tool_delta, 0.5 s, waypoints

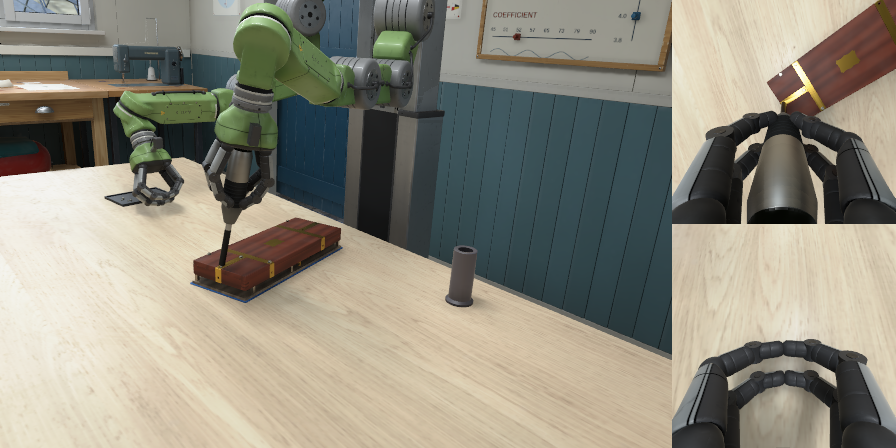R -395 395 1271, 38 81 -45, -76 0 -65, 0, tips 18 -6 130, 18 5 130, -18 6 131, -18 -6 130. L -153 252 860, -20 98 7, 90 15 40, 12, tips 19 14 145, 18 -15 145, -18 -12 144, -18 12 144. Base. Camera 423, 1 32 95, 100 -5 0

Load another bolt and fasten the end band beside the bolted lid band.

R499500500500500500500t500501499i500498499m500497498r500504499 L518481501484485500488t497481490i509527486m509522489r509477487
